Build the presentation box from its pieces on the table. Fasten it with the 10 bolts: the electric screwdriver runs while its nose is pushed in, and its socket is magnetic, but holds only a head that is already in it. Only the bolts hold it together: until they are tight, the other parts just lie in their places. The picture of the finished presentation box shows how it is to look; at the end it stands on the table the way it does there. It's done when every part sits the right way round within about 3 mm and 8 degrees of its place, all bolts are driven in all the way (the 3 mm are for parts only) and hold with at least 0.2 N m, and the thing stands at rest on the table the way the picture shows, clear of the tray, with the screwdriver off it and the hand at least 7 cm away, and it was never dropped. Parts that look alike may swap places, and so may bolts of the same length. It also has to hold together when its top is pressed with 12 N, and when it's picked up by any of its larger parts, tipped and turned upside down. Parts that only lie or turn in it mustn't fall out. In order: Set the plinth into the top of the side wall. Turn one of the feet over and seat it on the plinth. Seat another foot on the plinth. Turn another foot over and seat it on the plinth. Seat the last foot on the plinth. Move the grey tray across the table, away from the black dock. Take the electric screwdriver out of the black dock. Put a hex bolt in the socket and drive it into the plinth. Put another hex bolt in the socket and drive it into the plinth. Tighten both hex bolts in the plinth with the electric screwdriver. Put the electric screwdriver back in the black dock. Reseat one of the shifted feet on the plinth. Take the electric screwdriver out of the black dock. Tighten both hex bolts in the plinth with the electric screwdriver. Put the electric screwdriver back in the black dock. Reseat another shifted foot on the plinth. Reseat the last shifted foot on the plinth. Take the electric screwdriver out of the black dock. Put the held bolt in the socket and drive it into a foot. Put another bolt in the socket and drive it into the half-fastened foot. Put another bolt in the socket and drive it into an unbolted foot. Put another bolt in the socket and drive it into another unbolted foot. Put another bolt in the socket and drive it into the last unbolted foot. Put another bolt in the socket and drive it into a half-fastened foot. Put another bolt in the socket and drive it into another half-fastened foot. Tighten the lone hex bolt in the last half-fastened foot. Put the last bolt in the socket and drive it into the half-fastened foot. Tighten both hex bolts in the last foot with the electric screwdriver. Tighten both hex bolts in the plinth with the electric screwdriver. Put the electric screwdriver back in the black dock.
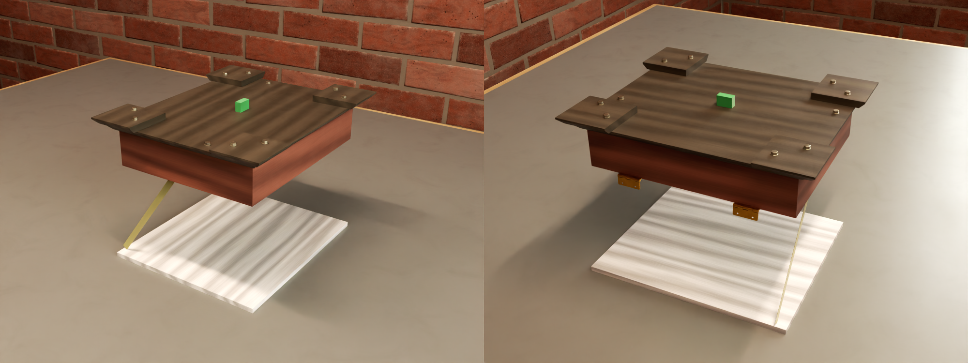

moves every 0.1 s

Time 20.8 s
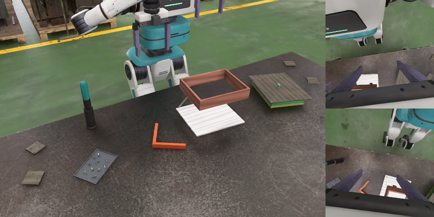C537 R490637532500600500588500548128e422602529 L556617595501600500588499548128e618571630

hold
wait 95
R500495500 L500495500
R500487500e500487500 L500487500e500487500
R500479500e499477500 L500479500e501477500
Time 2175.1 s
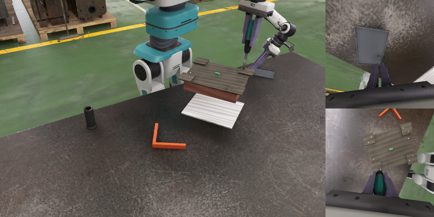C537 R589625527497600497436500577027e517565518 L624694601450586505489499401008e626617663

hold
hold
R500498501
R500497501500499500500
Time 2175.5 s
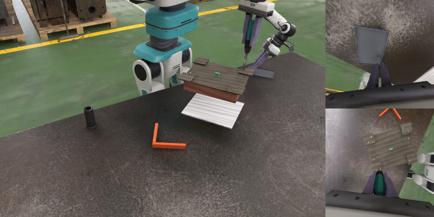C537 R589625528497600497436500577027e517565518 L624694601450586505489499401008e626617663

R500494501500497500500
R499493501501491501500
R500495501501477501500
R500498500501464501500
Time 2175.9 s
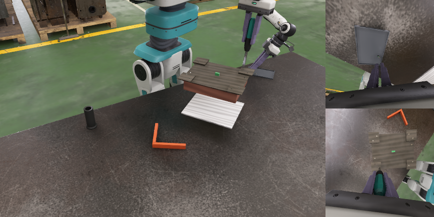C537 R589623528496600497418499558027e517564519 L624694601450586505489499401008e626617663

R500499499502456501500
R500499500502452501500
R499500501502451501500
R499500501502451501500
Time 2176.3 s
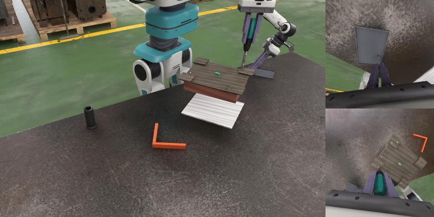C537 R588624528496600498401496488027e517566518 L624694601450586505489499401008e626617663

R500500500502451501500
R501499499502451500500
R501499500502451500500
R500499500502451501500
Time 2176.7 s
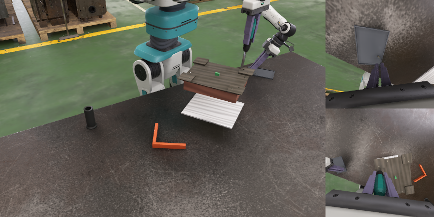C537 R588624527497600498436497424027e517568518 L624694601450586505489499401008e626617663

R500499500502451501500
R500500500502451501500
R500500500502450501500
R501499501502450501500
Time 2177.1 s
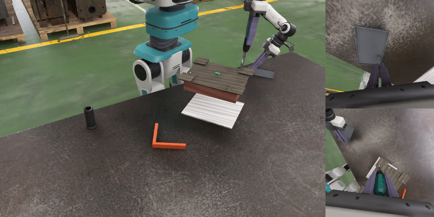C537 R589624527496600499506499400027e518569518 L624694601450586505489499401008e626617663

R501498501502451500500
R500499500502451500500
R499499500502451501500
R499499500502451501500
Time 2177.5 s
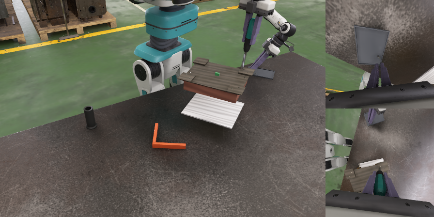C537 R589624527497600499573502431027e518570518 L624694601450586505489499401008e626617663

R499499500502451501500
R499499500502451501500
R500499500502450500500
R500499501502450500500
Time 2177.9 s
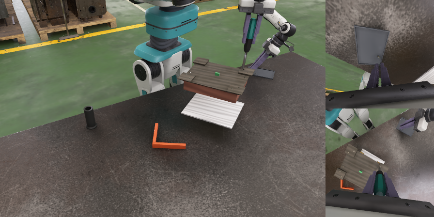C537 R589624527496600500600504501027e518571518 L624694601450586505489499401008e626617663

R500499501502451500500
R500500500502451501500
R500500500502451501500
R500499500502451500500
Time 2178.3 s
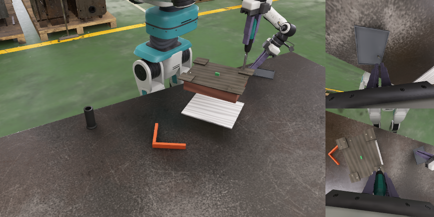C537 R589624528496600500573503569027e519572518 L624694601450586505489499401008e626617663

R500499500502451500500
R499499500502456500500
R500499500502467500500
R500499500501480500500
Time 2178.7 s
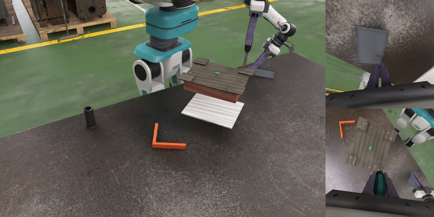C537 R589624528496600501523500597027e519573518 L624694601450586505489499401008e626617663

R500500501500491500500
hold
hold
R500499500500500500500
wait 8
R501501500
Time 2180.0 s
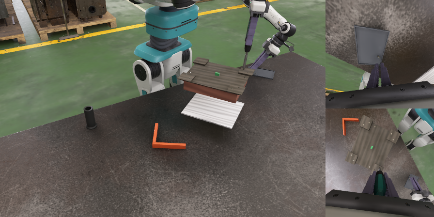C537 R589624528496600501518500598027e519573518 L624694601450586505489499401008e626617663

R501502500500504500500
R500502500500513500500
R500501501500520500500
R500501501500522499500
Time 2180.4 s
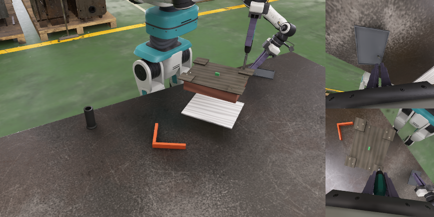C537 R589625528496600501535501594027e519573518 L624694601450586505489499401008e626617663

R499499501500522499500
R499499501501522500500
R500499500501521500500
R500499500501521500500
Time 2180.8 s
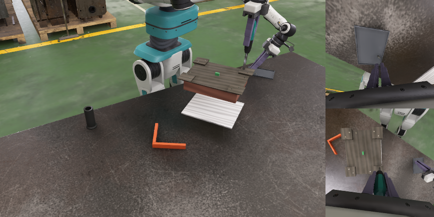C537 R589625528497600502564500577027e518574517 L624694601450586505489499401008e626617663

R500499499501522500500
R500499499500522500500e498496500
R501499500500522500500
R501500500499522500500
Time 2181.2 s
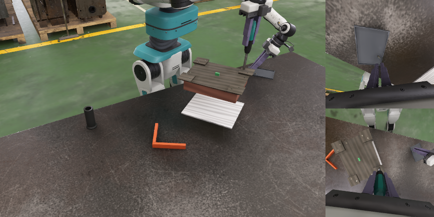C537 R589625528498600504586500551027e517573517 L624694601450586505489499401008e626618663

R501499500500522500500
R500499500500522500500
R500499500500522500500
R500499500500522500500
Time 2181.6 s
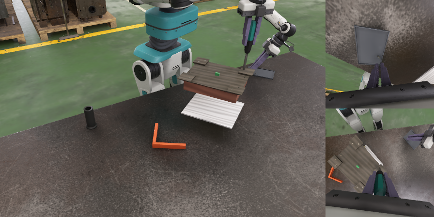C537 R589625528499600504598500519027e517573516 L624694601450586505489499401008e626618663

R500499500500522500500
R500499500500522500500
R500499499500522500500
R500499499500522500500
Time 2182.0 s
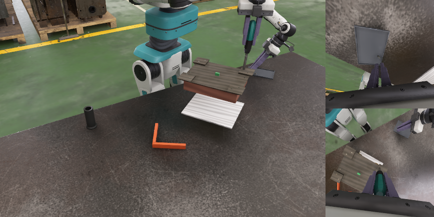C537 R590625527501600505599500485027e516572516 L624694601450586505489499401008e626618663

R501499499499522500500
R501499499499522500500
R501499500499522500500
R500499500499522500500
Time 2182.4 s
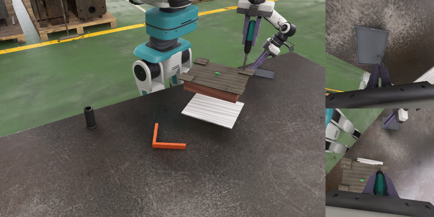C537 R590625527502600504588501453027e515572516 L624694601450586505489499401008e626618663

R500499500499522500500
R499499500500522500500
R499499500500521500500
R499499500500521500500
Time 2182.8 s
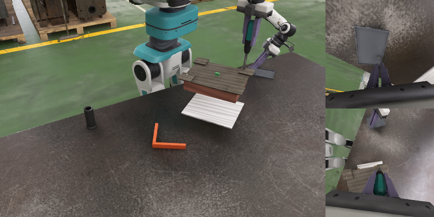C537 R590625527503600503568500426027e514572515 L624694601450586505489499401008e626618663

R499500500500522500500
R500500499500522500500
R500500499500522501500
R501500500500522501500
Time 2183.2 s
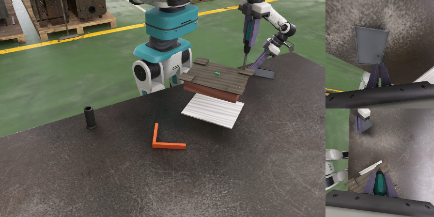C537 R590625527504600502539501408027e514571515 L624694601450586505489499401008e626618663

R500501500499522500500
R500501500499522500500
R499501500500522500500
R499500500500522500500
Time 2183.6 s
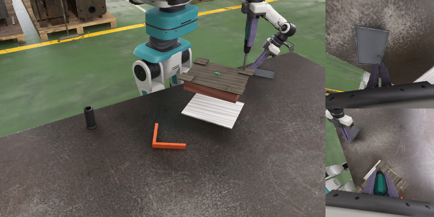C537 R589625527504600500506500400027e514570515 L624694601450586505489499401008e626618663

R499500500500522500500
R499500499500522500500
R500499499500522501500
R500500499500522501500
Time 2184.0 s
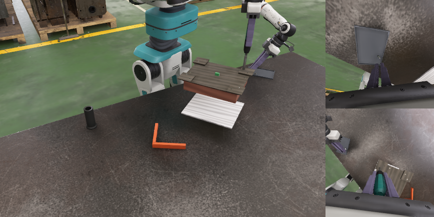C537 R589625527504600499472500404027e514570515 L624694601450586505489499401008e626618663

R500500499500522500500
R500500499500522500500
R500500500500518500500
hold
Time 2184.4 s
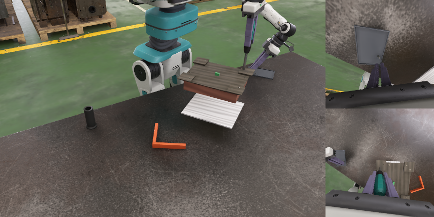C537 R589625527504600498444501417027e514569515 L624694601450586505489499401008e626618663

R500500500499502500500
hold
hold
R500502500 L500503500
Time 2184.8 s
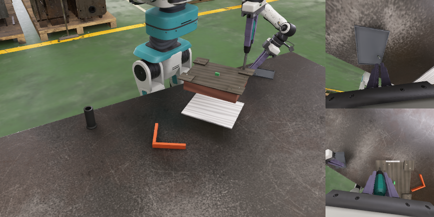C537 R589625527503600498442500418027e514569516 L624694601450586505489499401008e626618663

R500501500500508500500
R500500500500519500500
R500500500500517500500
R500499500500507500500
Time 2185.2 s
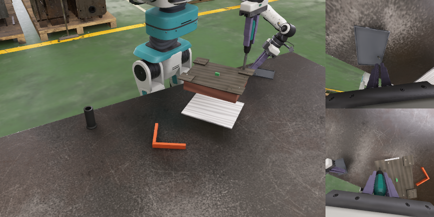C537 R589625527503600497428500431027e514569516 L624695601450586505489499401008e626618663

L500499500
hold
hold
R500500500
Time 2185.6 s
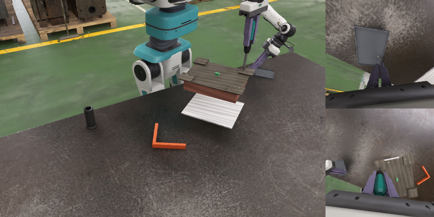C537 R589625527503600497427500432027e514569516 L624695601450586505489499401008e626618663

R499501500
R499502500
R500503500
R500504500500501501500
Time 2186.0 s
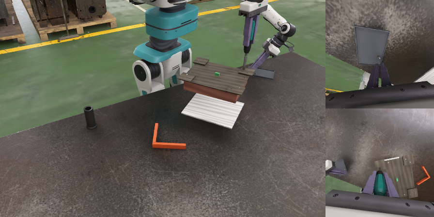C537 R589625527503600497427500432027e514569516 L624695601450586505489499401008e626618663

hold
hold
hold
hold
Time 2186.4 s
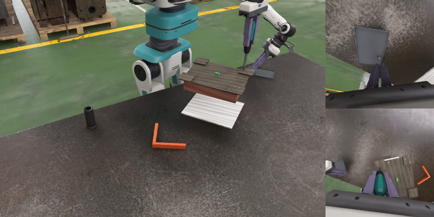C537 R589625527503600497426500432027e514569516 L624695601450586505489499401008e626618663

hold
hold
hold
hold
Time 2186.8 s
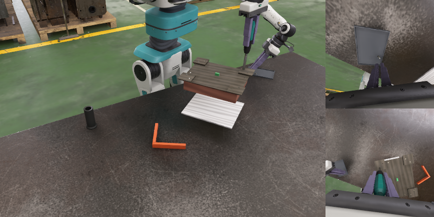C537 R589625527503600497426500432027e514569516 L624695601450586505489499401008e626618663

hold
R500502499500510500500
R499502499500529500500
R499502499500541500500
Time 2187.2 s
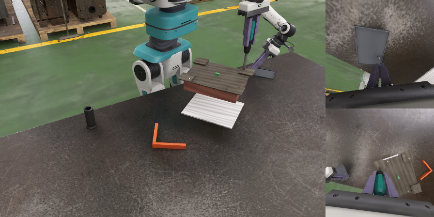C537 R589625527503600497414500449027e514568516 L624695601450586505489499401008e626618663

R499502500500544501500
R499502500500542501500
R499503500499539500500
R499503500500536500500
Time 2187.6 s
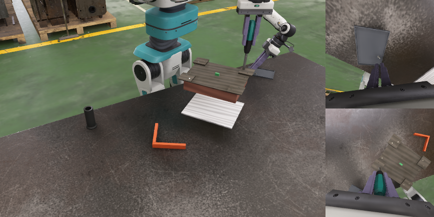C537 R589626527500600496400501509027e516567517 L624695601450586505489499401008e626618663

R499502500500532501500
R500502500500527501500
R500503500500522500500
R500503500500516500500
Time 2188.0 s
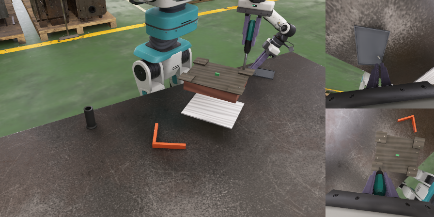C537 R589626527498600496413500549027e516567518 L624695601450586505489499401008e626618663

R500502500500510500500
R500502500500506500500
hold
hold
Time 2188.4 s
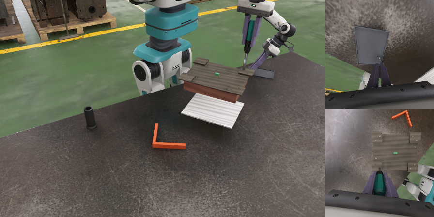C537 R589625527498600496418500558027e517566518 L624695601450586505489499401008e626618663

hold
hold
hold
R500500500
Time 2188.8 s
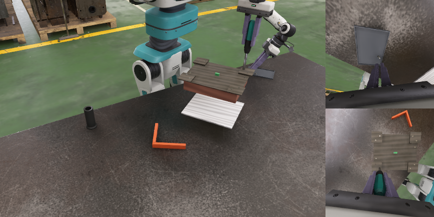C537 R589625527498600496418500558027e517566518 L624695601450586505489499401008e626618663

R500498500
hold
R500498500
hold
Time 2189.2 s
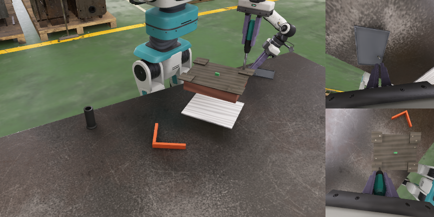C537 R589625527498600496418500558027e517566518 L624695601450586505489499401008e626618663

hold
hold
R500499500
R500500500
R500501500
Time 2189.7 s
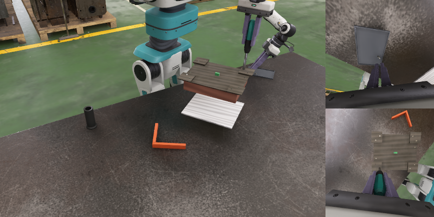C537 R589625527498600497418500558027e517566518 L624695601450586505489499401008e626618663

R500502500
hold
R500503500
hold
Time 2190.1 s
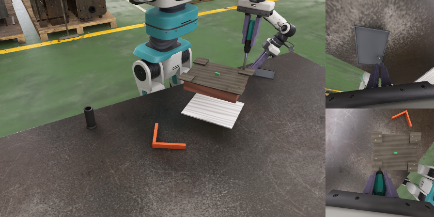C537 R589625527498600496418500558027e517566518 L624695601450586505489499401008e626618663

hold
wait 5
R500503500
R500503500500509500500
R500503500500524500500
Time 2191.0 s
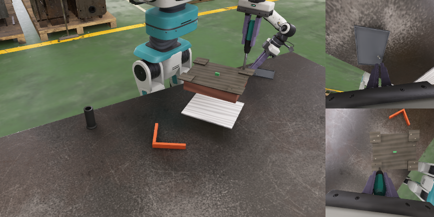C537 R589625527498600497425500566027e517566518 L624695601450586505489499401008e626618663

R500503500500528500500
R500503500500522500500
R500502500500513500500
hold
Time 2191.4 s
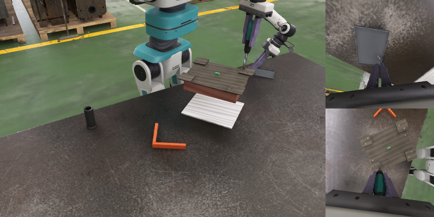C537 R589625528497600497446500584027e517566519 L624695601450586505489499401008e626618663

hold
hold
hold
hold
R500501500
R500499500
R500499500
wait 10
R500500500
R500501501
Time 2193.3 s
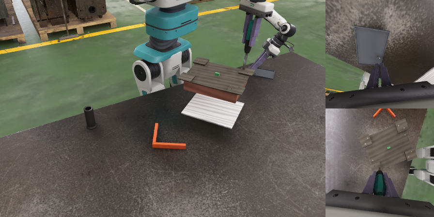C537 R589625528497600497446500584027e517566519 L624695601450586505489499401008e626618663

R500502500
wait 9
R500503500
hold
hold
hold
hold
hold
hold
hold
hold
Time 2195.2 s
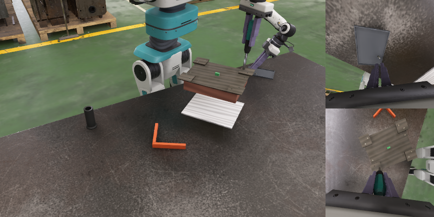C537 R589625528497600497446501584027e517566519 L624695601450586505489499401008e626618663

R500502500500486500500
R500503500500465500500
R500503500500453500500
R500502500500449500500
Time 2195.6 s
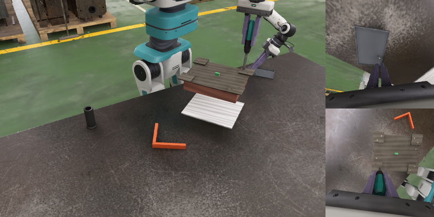C537 R589625527499600496411501545027e516567518 L624695601450586505489499401008e626618663

R501502500500448501500
R501503500500448501500
R500503500500448500500
R500503500501448500500
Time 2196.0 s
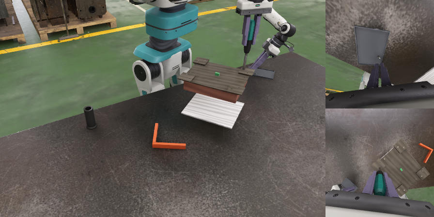C537 R589625527502600496405501468027e515568516 L624695601450586505489499401008e626618663

R500503500501448501500
R501503500500448501500
R500503501500448500500
R500503500500449500500
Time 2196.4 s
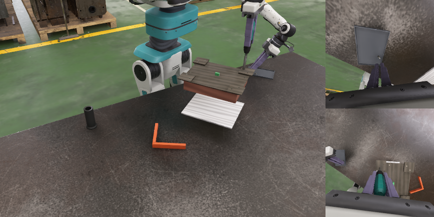C537 R589625527504600498456500410027e514570515 L624695601450586505489499401008e626618663

R500502500500449500500
R500503500500448500500
R500503500500448500500
R500503500500448500500
